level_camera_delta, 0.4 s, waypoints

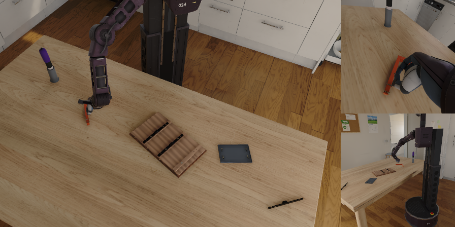R -333 1157 897, -36 91 -22, -19 16 97, 0, tips 15 34 90, 16 44 92, 5 38 53, -9 36 47, -19 35 43. Base. Camera 1208, 4 79 62, 100 -6 0

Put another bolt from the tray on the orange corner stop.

R493522500500491501500t500504498i501495497m500500500r500500500l500500500 B500500500
